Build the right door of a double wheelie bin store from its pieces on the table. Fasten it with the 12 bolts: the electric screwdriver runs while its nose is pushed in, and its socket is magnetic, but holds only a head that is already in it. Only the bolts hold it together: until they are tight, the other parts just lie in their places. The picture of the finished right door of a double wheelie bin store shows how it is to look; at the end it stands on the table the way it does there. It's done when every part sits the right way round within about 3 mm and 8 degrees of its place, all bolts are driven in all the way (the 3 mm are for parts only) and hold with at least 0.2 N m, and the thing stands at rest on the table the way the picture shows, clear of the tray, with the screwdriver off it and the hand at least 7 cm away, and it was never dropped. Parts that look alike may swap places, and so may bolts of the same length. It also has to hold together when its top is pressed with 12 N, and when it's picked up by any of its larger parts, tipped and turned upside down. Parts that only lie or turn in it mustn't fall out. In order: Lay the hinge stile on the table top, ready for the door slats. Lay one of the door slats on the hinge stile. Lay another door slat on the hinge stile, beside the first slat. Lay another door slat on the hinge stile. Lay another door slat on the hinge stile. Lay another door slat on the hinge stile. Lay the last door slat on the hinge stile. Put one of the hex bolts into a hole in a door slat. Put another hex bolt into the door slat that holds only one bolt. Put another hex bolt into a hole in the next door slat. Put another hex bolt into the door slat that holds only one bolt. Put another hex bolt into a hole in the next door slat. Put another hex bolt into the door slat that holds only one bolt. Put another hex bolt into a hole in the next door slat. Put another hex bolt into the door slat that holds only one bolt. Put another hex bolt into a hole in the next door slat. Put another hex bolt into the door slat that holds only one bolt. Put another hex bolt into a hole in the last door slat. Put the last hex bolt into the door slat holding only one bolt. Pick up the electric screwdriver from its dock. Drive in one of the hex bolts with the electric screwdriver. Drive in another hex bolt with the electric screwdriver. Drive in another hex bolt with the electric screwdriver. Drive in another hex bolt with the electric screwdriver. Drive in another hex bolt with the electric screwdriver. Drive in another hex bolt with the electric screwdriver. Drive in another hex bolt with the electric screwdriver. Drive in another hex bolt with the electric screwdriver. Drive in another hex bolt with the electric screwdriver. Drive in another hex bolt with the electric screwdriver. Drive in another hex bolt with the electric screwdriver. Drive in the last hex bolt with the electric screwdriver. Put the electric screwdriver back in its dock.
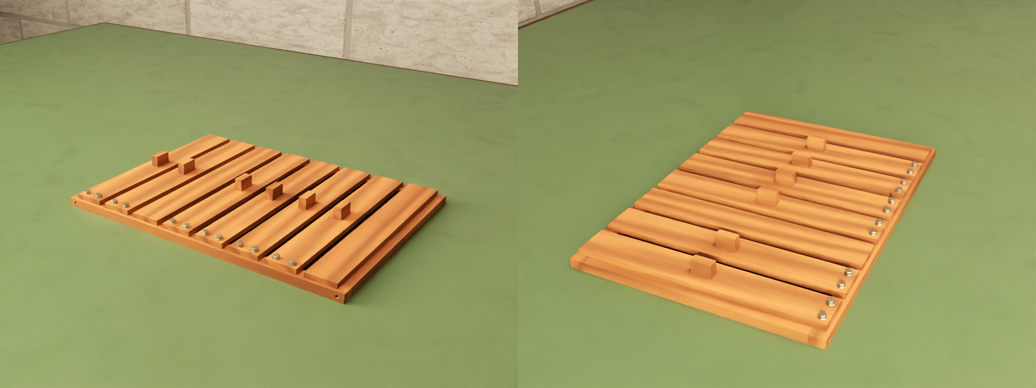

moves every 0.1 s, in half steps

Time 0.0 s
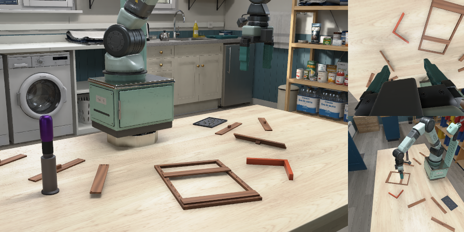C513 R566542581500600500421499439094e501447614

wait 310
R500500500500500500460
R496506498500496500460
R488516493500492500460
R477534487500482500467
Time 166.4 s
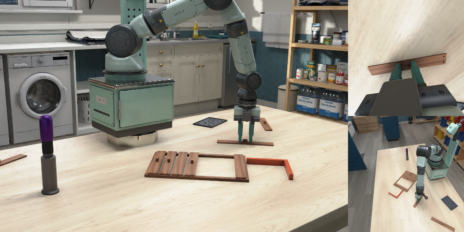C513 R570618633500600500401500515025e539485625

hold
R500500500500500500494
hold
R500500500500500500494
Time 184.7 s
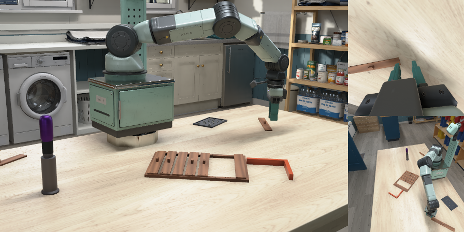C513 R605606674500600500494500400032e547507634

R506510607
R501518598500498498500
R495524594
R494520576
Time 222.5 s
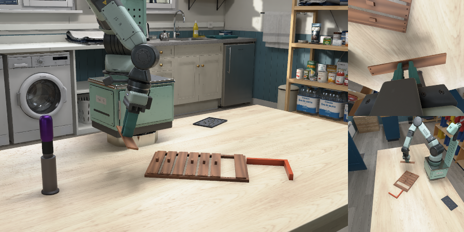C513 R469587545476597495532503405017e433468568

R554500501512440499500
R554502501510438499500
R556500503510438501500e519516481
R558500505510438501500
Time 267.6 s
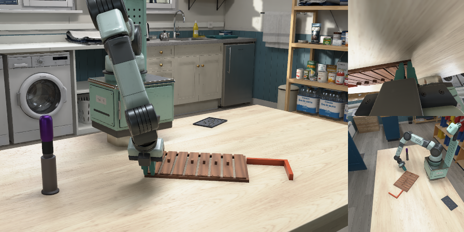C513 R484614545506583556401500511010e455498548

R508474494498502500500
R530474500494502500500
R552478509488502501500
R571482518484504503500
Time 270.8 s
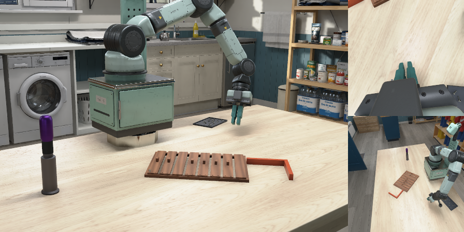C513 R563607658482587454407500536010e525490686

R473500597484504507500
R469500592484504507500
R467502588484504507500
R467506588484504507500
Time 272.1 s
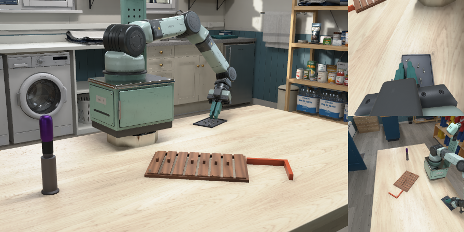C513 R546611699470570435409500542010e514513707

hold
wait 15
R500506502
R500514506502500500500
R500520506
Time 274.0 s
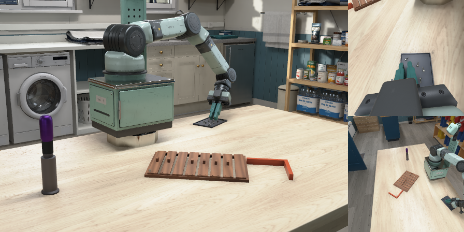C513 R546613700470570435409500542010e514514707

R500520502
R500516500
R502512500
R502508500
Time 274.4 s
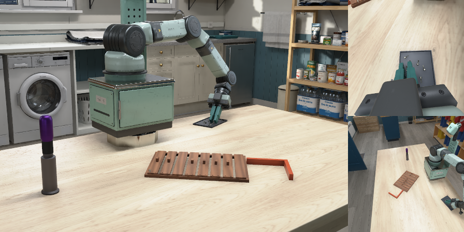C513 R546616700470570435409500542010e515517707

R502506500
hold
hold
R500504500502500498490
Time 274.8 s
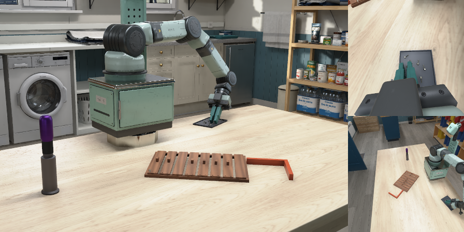C513 R546617700470570435409500542009e515518707

hold
hold
R502504500500500500500
hold
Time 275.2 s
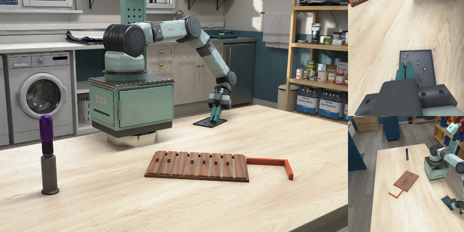C513 R546617700470571436409500542006e515517707

R500504498
hold
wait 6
R500500498
R500496498
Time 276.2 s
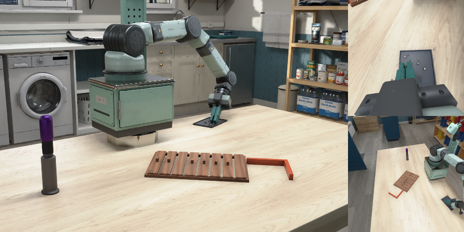C513 R546617700470571436409500542006e515517707

R502486494502500502500
R507474484504502504500
R516468469506502508500
R527468447511502513500
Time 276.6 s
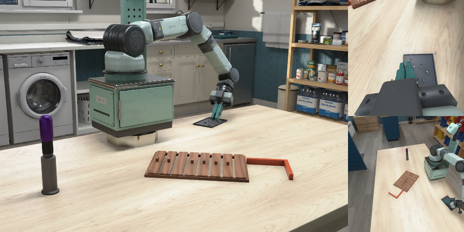C513 R548612696467571438410496543006e517512704

R534472432515504517500
R537476420517504519500
R533482418519504519500
R531488412521504517500
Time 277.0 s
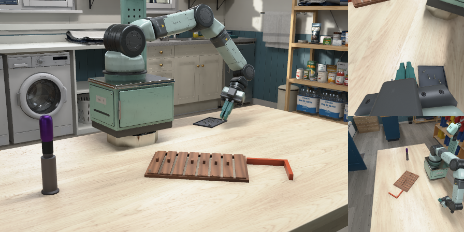C513 R556607680456573448413478543006e528505691

R529494405523504515500
R523498405523504515500
R515500407523504513500
R509502408525502511500
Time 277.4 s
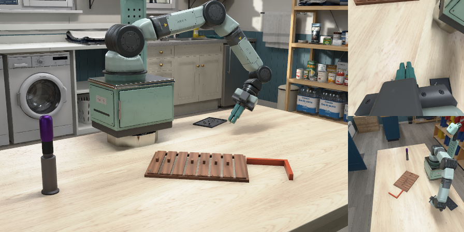C513 R561606659446576463418460540006e538502673

R505504406526502509500
R501504402526504507500
R497502402526504505500
R495500402528502504500
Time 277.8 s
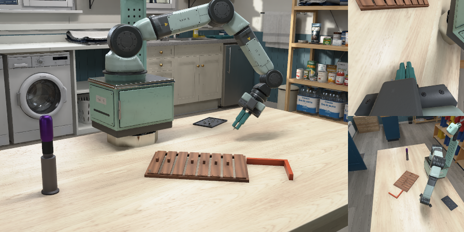C513 R561607638440578480421448533006e543499653

R491500405528502504500
R487502409526502501500
R483502407526502499500
R477502405528502498500
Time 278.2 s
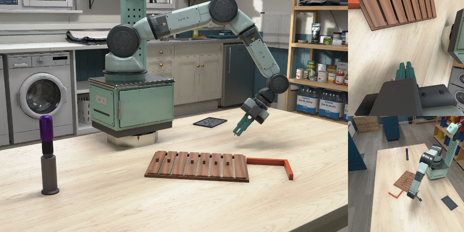C513 R558607617439579497423441522006e544497632

R471502408526502495500
R467502408526502493500
R461502410527502491500
R457502411525502491500
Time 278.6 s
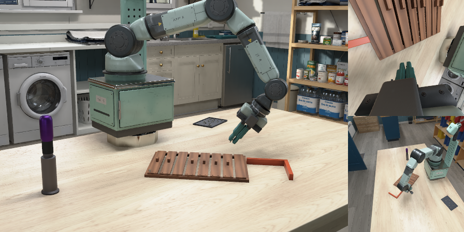C513 R551607597443580515420441511006e540496610

R451500413525502489500
R446498419523502487500
R442496421523502485500e443488407
R440498427521502483500
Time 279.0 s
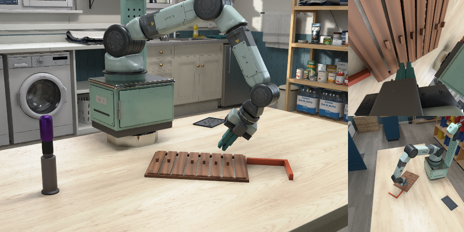C513 R540607579451581531415447502006e530494590

R434500426521502481500
R432502432519500481500
R430502434517502479500
R427500440515502479500
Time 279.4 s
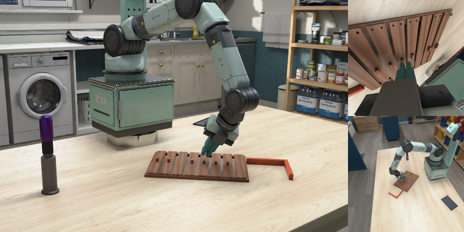C513 R525607563463582544408461496006e515492573

R423498446515502477500
R421500451513500477500
R418502453511500475500
R418502459509502474500
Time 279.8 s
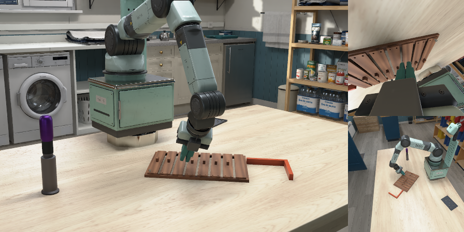C513 R508607552479582552402479493006e497491560

R418504463507502474500
R422506470505500476500
R433512478503500480500
R455518487503502486500
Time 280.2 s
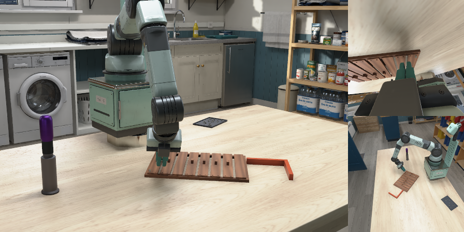C513 R491609546494582556400497494006e478492553

R478520495
R492518498500500498500
R498512498
hold
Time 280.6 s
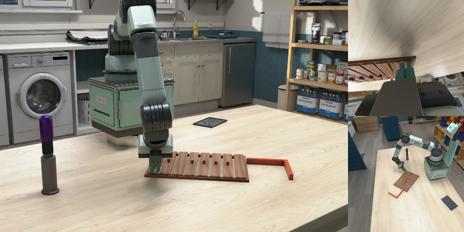C513 R488612545497582557400500494006e475495551

hold
hold
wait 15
R500504500
R502508500
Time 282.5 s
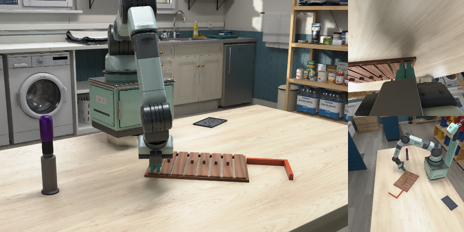C513 R488613545497582557400500494006e475495551

R502510500
R502508500
R502506500
R500504500
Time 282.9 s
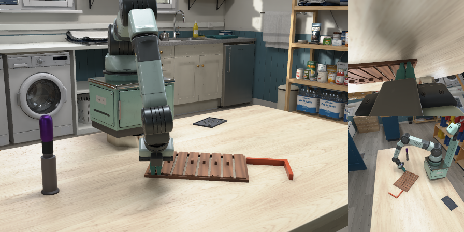C513 R489615545497582557400500494006e476497550

hold
R498502500
R500504500
R500504498
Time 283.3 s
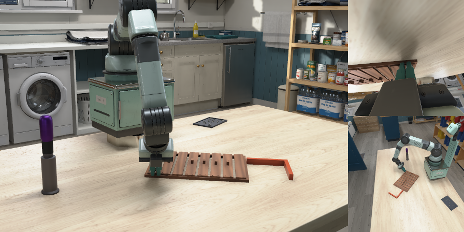C513 R488615545497582557400500494006e475497550

R502504500
R502504500
hold
hold
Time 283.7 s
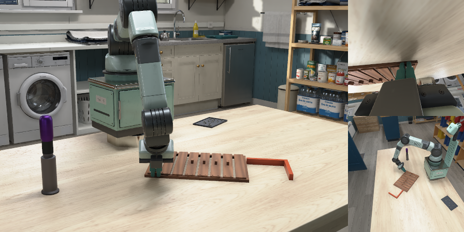C513 R488616545497582557400500494006e476498550

hold
hold
hold
hold
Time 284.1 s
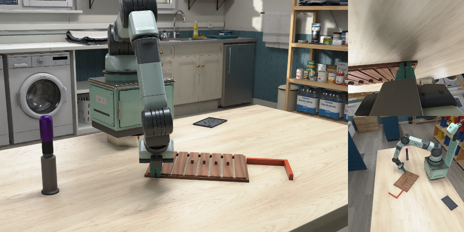C513 R488616545497582557400500494006e476498550

R500500500500500500514
R502500500500500500504
R504498500
hold
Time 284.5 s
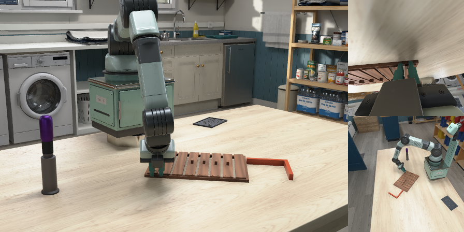C513 R489616545496582557400500494010e476498550

hold
hold
hold
hold
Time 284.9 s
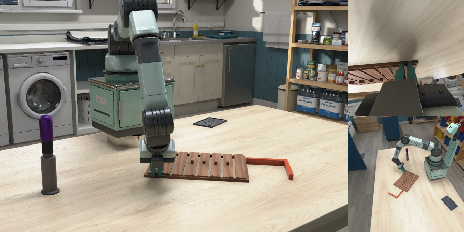C513 R489616545497582557400500494010e476498550

hold
hold
hold
hold
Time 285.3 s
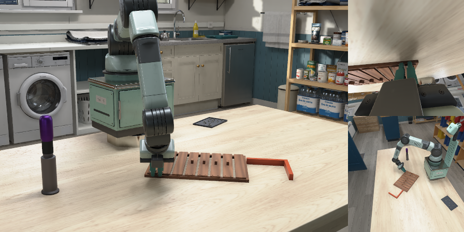C513 R489616545497582557400500494010e476498550

hold
hold
hold
hold
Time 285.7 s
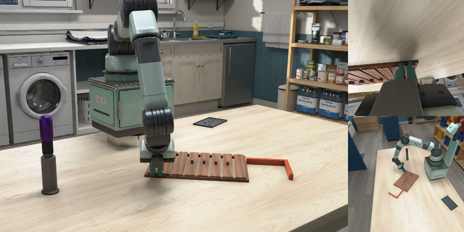C513 R489616545497582557400500494010e476498550

hold
hold
hold
hold
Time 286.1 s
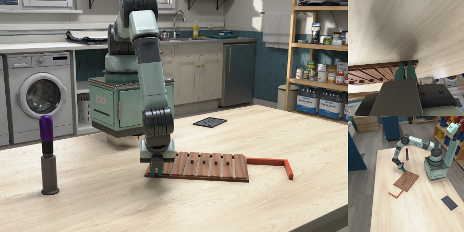C513 R489616545497582557400500494010e476498550

hold
hold
hold
hold
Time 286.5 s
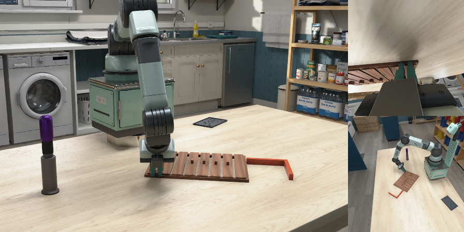C513 R489616545497582557400500494010e476498550

hold
hold
hold
hold
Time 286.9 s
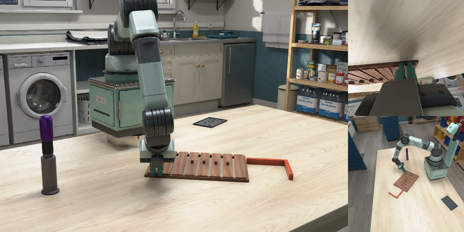C513 R489616545497582557400500494010e476498550

hold
hold
hold
hold
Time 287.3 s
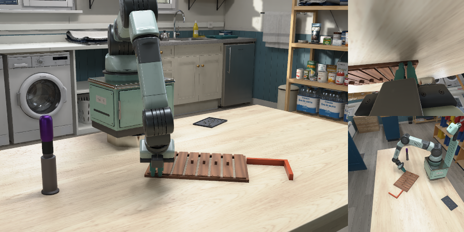C513 R489616545497582557400500494010e476498550

hold
hold
hold
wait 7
R500496500
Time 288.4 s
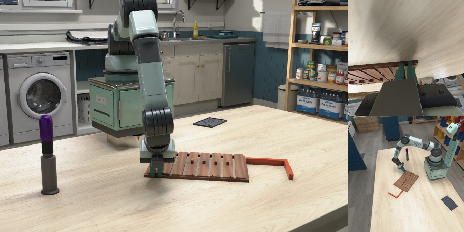C513 R489616545497582557400500494010e476498550

R500492498
R500492498
Re516496505
Re528498508
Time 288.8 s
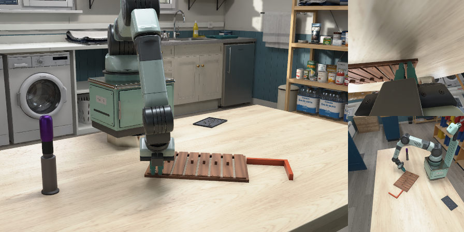C513 R489614544497582557400500494010e477497551

R502492498
R506478496498498500500
R524474501494492500500
R548476509490486499500
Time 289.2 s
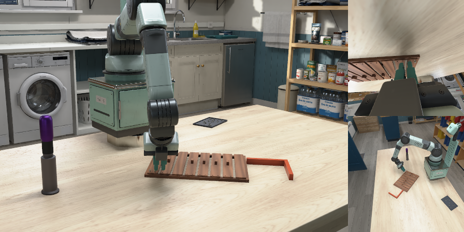C513 R493610545495584554401500490010e481493553

R569482518486478497500
R585490527484474497500
R590496533482472495500
R590496535480472495500
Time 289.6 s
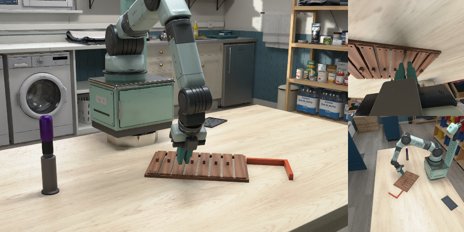C513 R511608551488590541404501470010e494487561

R588498541480472493500
R585500549482472493500e569478558
R583500557482472491500
R581504561482472491500
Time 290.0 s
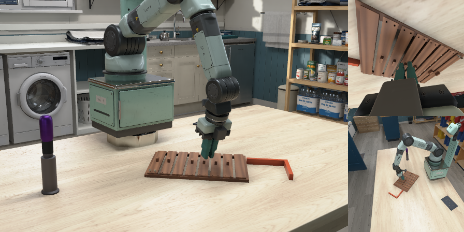C513 R530608562486596525413501450010e508481573

R577504564484472491500
R574502568485472489500
R568500570487474487500
R566496574487474487500
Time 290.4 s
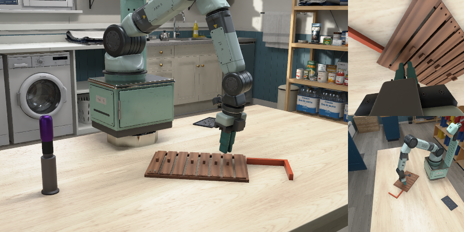C513 R546608577490599512425501434010e519478587

R562494578487472487500
R561496586487472485500
R559498589487472485500
R553502589489474485500
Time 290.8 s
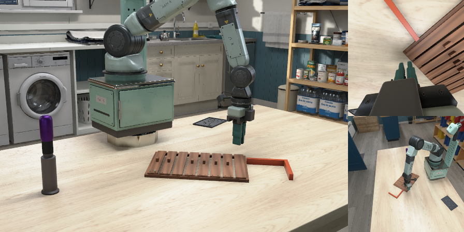C513 R558608596500600501441501419010e527475604

R547504591491474485500
R541506592491472483500
R537502594491472483500
R533498594491474483500
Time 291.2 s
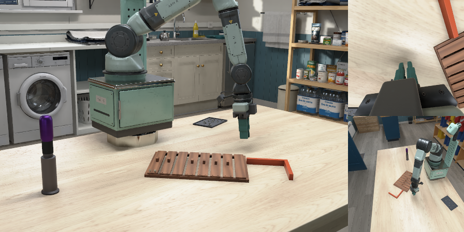C513 R567609617512599496459501409010e532474622

R529498596493474484500
R524498604495474482500
R518496599495474482500
R514496599495474482500
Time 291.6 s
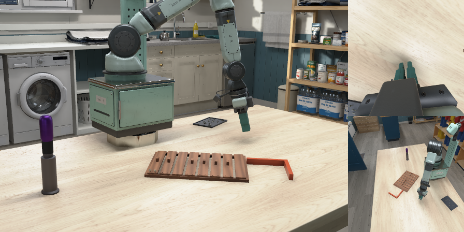C513 R572608639526596495479501402010e533474643

R508496599497476484500
R502496606497474484500
R496498606499474482500
R492504602499474482500
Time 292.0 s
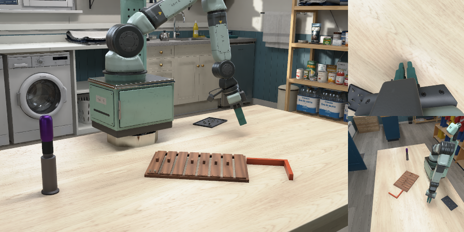C513 R571607662539592501498501400010e529475663

R488504600499474482500
R482500599501474482500
R476498599503476482500
R470500602503476482500
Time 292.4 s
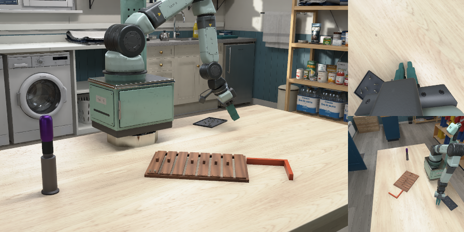C513 R567608684550586510518501402010e522477680

R464502600503474484500
R458502598503474484500
R455500596505474482500
R455502592507476484500
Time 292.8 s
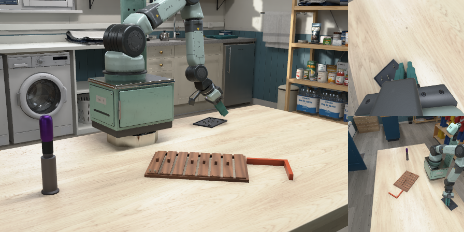C513 R557608705557579523537501407010e513481694

R453506588507476484500
R449512583507478484500e484528531
R454514570505482488500e501526516
R469508548504488492500e508518504
